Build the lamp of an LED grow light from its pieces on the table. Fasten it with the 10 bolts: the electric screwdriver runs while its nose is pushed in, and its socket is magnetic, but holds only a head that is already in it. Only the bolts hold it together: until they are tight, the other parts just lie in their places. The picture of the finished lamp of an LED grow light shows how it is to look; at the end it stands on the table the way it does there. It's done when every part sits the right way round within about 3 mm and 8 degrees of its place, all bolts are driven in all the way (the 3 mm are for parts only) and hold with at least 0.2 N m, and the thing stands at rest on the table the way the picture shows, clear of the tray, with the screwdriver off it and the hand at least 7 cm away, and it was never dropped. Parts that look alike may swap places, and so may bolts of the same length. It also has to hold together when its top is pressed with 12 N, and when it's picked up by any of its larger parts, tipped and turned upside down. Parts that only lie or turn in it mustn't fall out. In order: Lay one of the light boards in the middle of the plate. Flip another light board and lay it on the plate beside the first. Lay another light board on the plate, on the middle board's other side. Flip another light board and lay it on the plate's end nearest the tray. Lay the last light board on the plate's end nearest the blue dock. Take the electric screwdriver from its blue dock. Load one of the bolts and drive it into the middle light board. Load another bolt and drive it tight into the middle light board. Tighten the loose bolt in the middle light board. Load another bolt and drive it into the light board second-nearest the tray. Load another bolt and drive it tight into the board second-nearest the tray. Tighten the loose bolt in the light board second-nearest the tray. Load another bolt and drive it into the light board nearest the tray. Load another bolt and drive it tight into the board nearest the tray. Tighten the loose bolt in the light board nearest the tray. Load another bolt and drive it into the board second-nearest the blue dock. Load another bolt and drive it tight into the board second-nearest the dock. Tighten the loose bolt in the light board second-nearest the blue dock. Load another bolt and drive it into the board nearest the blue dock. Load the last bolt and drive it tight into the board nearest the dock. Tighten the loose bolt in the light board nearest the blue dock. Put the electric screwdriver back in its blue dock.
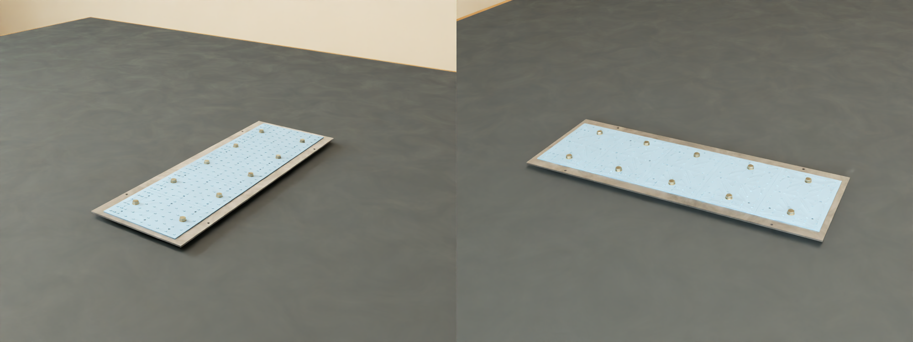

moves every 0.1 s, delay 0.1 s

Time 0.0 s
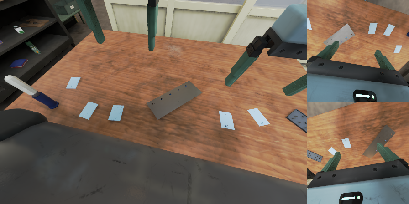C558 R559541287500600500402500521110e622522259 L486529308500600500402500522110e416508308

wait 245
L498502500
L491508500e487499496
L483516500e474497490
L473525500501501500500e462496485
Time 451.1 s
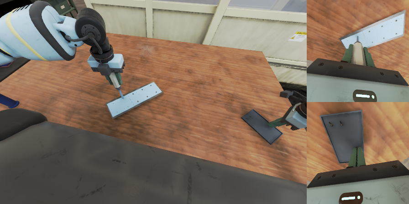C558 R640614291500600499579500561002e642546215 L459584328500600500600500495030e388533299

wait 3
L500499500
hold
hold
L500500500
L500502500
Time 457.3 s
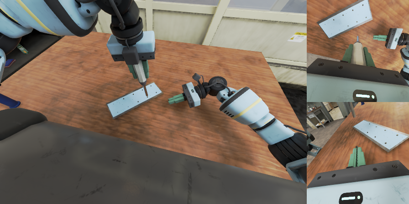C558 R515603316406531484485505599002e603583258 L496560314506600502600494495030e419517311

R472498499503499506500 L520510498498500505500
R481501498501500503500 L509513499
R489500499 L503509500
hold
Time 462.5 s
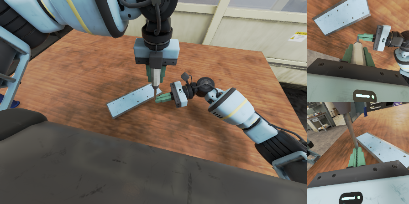C558 R503597314404525485484500599002e601584260 L503564314499600500600501495030e427518313

hold
hold
hold
hold
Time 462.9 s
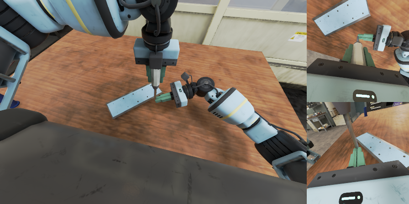C558 R503597314404525484484500599001e601584260 L503564314499600500600501495030e427518313

hold
hold
hold
hold
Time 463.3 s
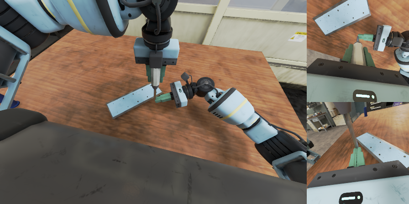C558 R503597314404525485484500599000e601584260 L503564314499600499600501495030e427518313

hold
hold
hold
hold
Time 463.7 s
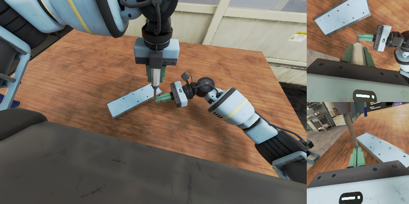C558 R503597314404525485484500599001e601584260 L503564314499600500600501495029e427518313

hold
hold
hold
hold
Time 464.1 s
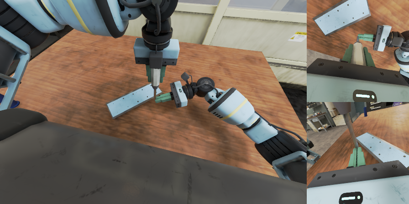C558 R503597314404525485484500599001e601584260 L503564314499600500600501495030e427518313

hold
hold
hold
hold
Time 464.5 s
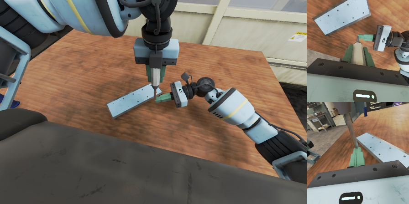C558 R503597314404525485484500599000e601584260 L503564314499600499600501495030e427518313

hold
hold
hold
L500504500
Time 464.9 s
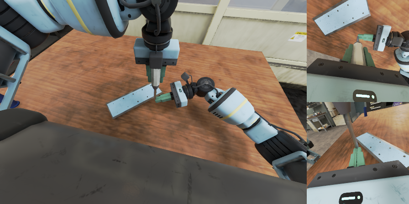C558 R503597314404525485484500599000e601584260 L503564314499600500600501495030e427518313

L501503500
hold
hold
hold
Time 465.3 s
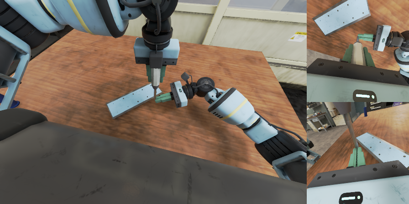C558 R503597314404525485484500599002e601584260 L503564314499600499600501495030e427518313

hold
hold
L500503500
hold
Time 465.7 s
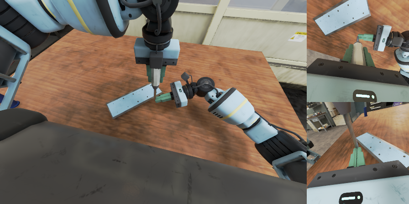C558 R503597314404525485484500599001e601584260 L503564314499600499600501495030e427518313

hold
hold
hold
hold
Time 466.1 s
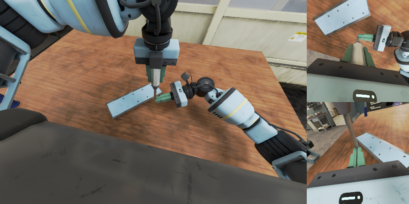C558 R503597314404525484484500599000e601584260 L503564314499600500600501495030e427518313

hold
hold
hold
hold
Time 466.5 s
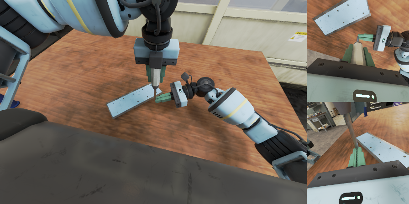C558 R503597314404525485484500599002e601584260 L503564314499600500600501495030e427518313

hold
hold
hold
hold
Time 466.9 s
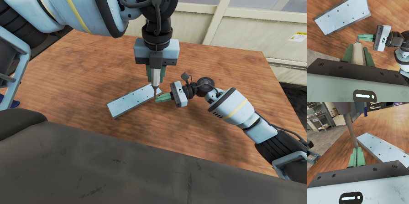C558 R503597314404525484484500599000e601584260 L503564314499600500600501495030e427518313

R499498500500500501515
R500499500
hold
hold
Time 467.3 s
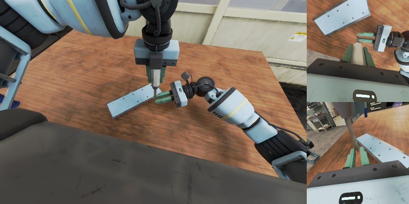C558 R503596314404524484484500599015e601584260 L503565314499600500600501495030e427519313

hold
R505503501 L500496500
R512507502 L500491500
R520510502493502496500 L498488500
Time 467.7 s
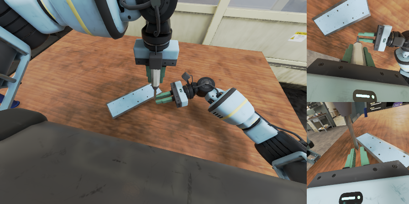C558 R505597314404524484484500599015e601584259 L503564314500600500600500495030e427519313

R527511502484505491500 L494486500
R532508501477507488500 L485489499
R536506500474509486500 L477496499
R536504499473511486500 L471502501
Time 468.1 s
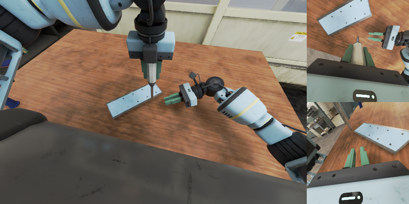C558 R517601315407533485494527596015e607580258 L499560314500600500600500495030e423517312

R535503497473512486500 L470506502
R534501497473513485500 L471509502
R535500497474515485500e521473495 L471511501
R535499497474516486500 L471512501
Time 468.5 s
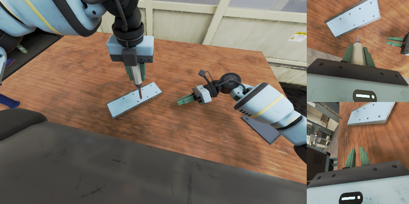C558 R532602314413548486521561576015e617570255 L486563314500600500600500495030e411520310

R535497497475517486496 L472513501
R535496496475518485500 L473515500
R536496495476518485500 L475517500
R535496495477520486500 L479517500e479508490
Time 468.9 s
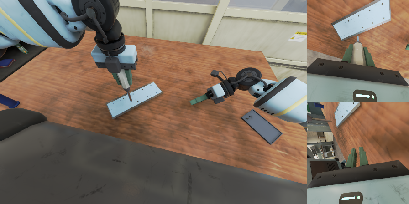C558 R548600312422561487552576540011e625559252 L474570315500600500600500495030e399524305

R534496495478521486500 L484516501
R534497495479522486500 L490514501
R534497496479523487500 L495513500
R534496496480524487500 L498510500
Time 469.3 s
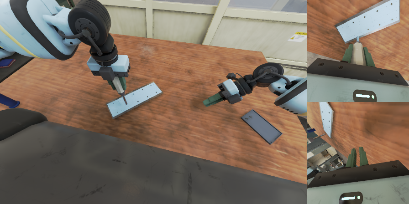C558 R563599310432573489573568495011e631551247 L468577315500600500600500495030e392528302

R534495495481524486500 L500508499
R534495495482525486500 L500505499
R534495495483527487500 L500502500
R535496495484528487500e507483489
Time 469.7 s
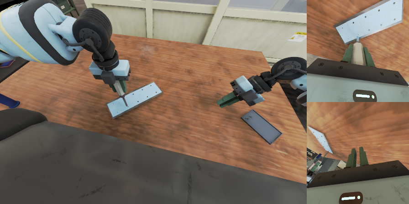C558 R578597309444583491574545450011e634544242 L467580315500600500600500495030e392530302

R536496495485528487500 L500500500e500498500
R535496495486528487500 L500499500
R534497495487529487500
R534499496489530487500
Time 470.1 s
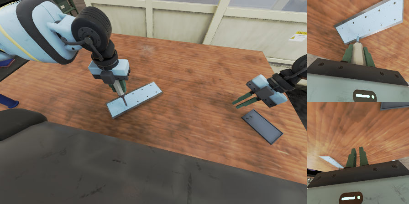C558 R593595306458590493551517416011e637537237 L467580315500600500600500495030e391529301

R533499496490531487500
R532499496491532488500
R531500496492532488500
R530501496494532488500
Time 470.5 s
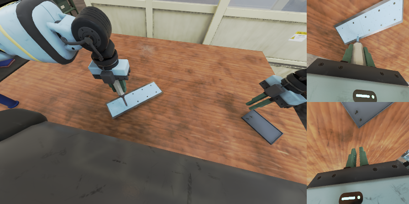C558 R609594305475597497501497400011e639534232 L467580315500600500600500495030e391529301

R530503496495533488500e502493492
R528507496496533488500
R525511497498533488500
R519517497499529490500
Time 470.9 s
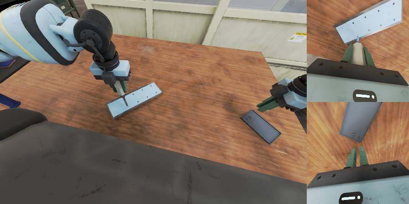C558 R620598304490599499458494409011e640533230 L467581315500600500600500495030e391530302

R513517499500523492500
R506517499500514495500
R501514500
R500509500
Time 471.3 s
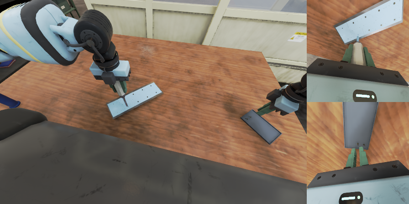C558 R625605303500600500434500425011e640535229 L467581315500600500600500495030e391530302

R500504500500500500500
hold
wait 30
R500501500
R499508500
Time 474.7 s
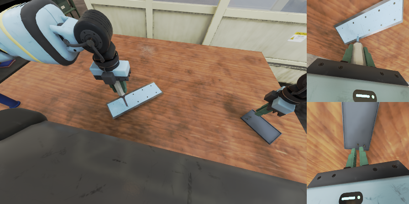C558 R625607303500600500434500425011e640536229 L467581315500600500600500495030e391530302

R499517499
R500521499
R501519500
R501514500
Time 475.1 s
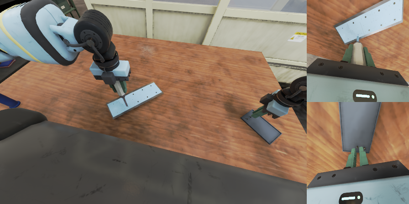C558 R624614303500600500434500425011e640539230 L467581315500600500600500495030e391530302

R500510500
R500506500
R500504500
hold
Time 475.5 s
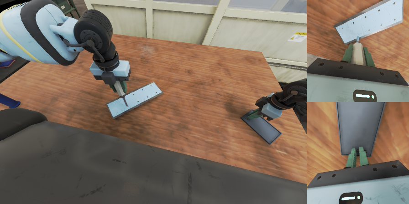C558 R625618303500600500434500425011e639540231 L467581315500600500600500495030e391530302

hold
R500500500
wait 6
R500500500500500500489
hold
hold
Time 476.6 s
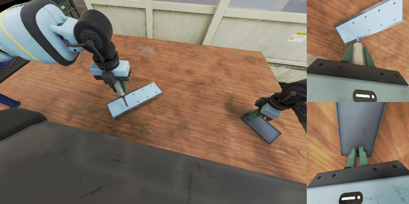C558 R625618303500600500434500425006e639540231 L467581315500600500600500495030e391530302

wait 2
R501500499
R502499497
R504499496
R505500496
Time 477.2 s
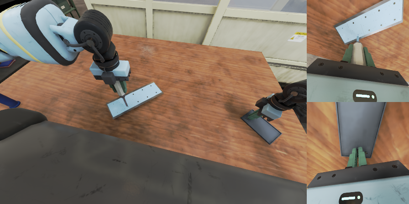C558 R626618302500600500434500425006e640540230 L467581315500600500600500495030e391530302

R504500496e501496497
R503500497500500500514 Le500503500
R502499499500500500505
hold
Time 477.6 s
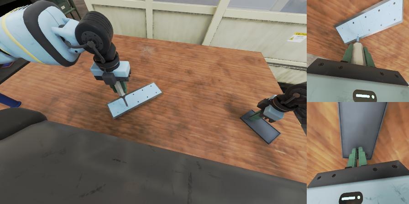C558 R627619301500600500434500425011e640540229 L467582315500600500600500495030e392532302

hold
hold
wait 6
R499500500
R497501502
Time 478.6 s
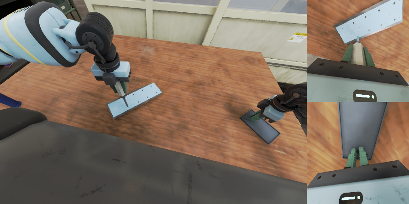C558 R627619301500600500434500425011e640540229 L467582315500600500600500495030e392532302

R494501504
R495501505
R497500503
hold
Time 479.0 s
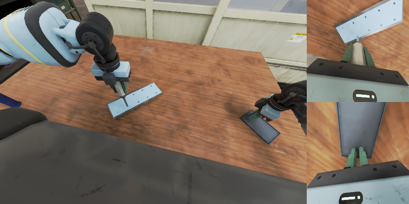C558 R625619303500600500434500425011e640540231 L467582315500600500600500495030e392532302

R499500500
hold
R500500500
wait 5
R500500500501500500489
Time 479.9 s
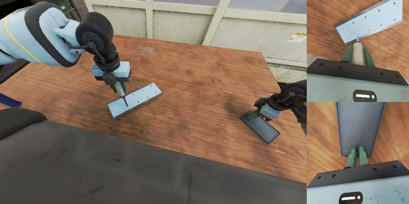C558 R625619303500600500434500425011e639540231 L467582315500600500600500495030e392532302

hold
hold
hold
hold
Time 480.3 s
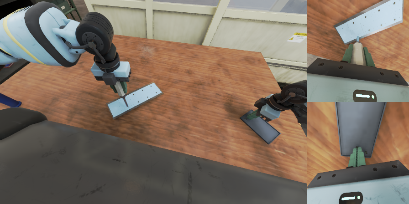C558 R625619303500600501434500425002e640540231 L467582315500600500600500495030e392532302

R500498500
R500496500
R500493500
R500492500
R500494500
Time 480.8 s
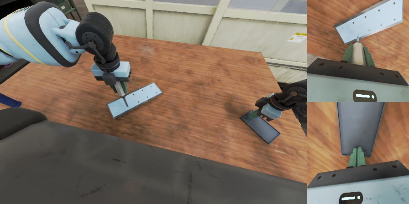C558 R625617303500600501434500425002e640539230 L467582315500600500600500495030e392532302

hold
hold
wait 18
L500500501
L500504502
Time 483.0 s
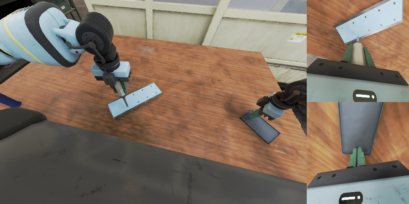C558 R625616303500600501434500425002e640539230 L467582315500600500600500495030e392532302

L501508503
L501506503
hold
L500500500
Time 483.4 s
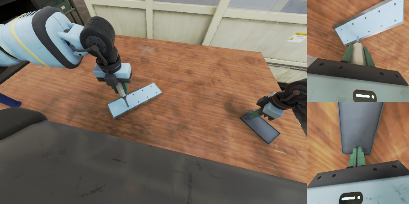C558 R625616303500600501434500425002e640539230 L468585317500600500600500495030e392533302

hold
hold
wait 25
L500501500
L500504500e500508500
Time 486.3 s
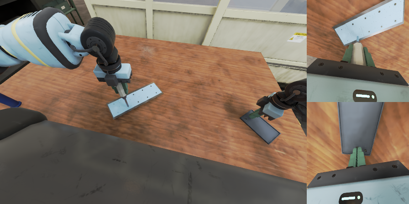C558 R625616303500600501434500425002e640539230 L468585317500600500600500495030e392533302

L500505500
hold
hold
hold
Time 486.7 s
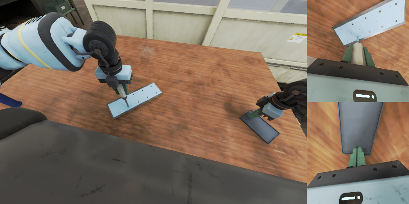C558 R625617303500600501434500425002e640539231 L468587317499600500600501495030e392536303

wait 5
Le501506501
hold
hold
L500500500
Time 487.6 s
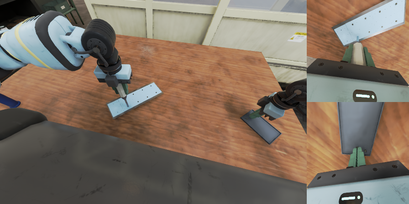C558 R625615303500600501434500425002e640539230 L468585316500600500600500495030e392536302

hold
hold
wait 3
L500503500
L500507500
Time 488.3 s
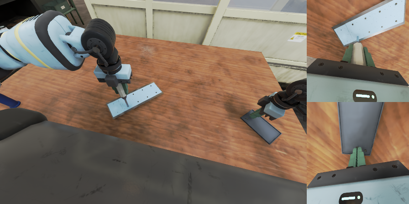C558 R625615303500600501434500425002e640539230 L468586317500600500600500495030e392536302

L500509500
L500507500
hold
hold
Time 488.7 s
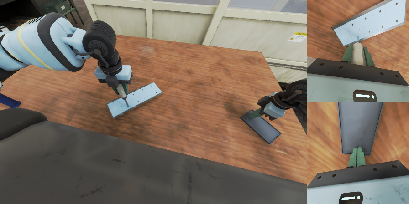C558 R625615303500600501434501425002e640539230 L468587317499600500600501495030e392536303

hold
hold
hold
L500506500
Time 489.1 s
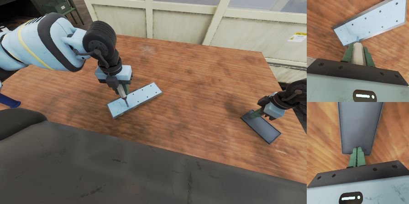C558 R625615303500600501434500425002e640539230 L468587317499600500600501495030e392536303

hold
hold
hold
hold
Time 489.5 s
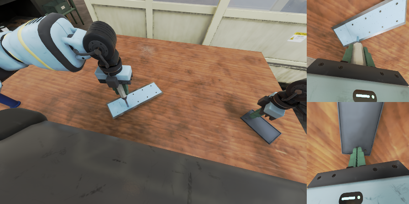C558 R625615303500600501434501425002e640539230 L468587317499600500600501495030e392537303

hold
hold
hold
hold
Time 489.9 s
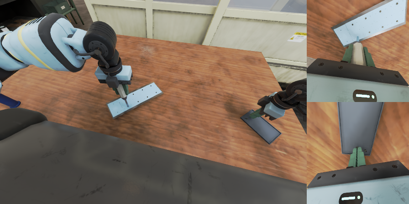C558 R625615303500600501434501425002e640539230 L468587317499600500600501495030e392537303

hold
hold
hold
hold
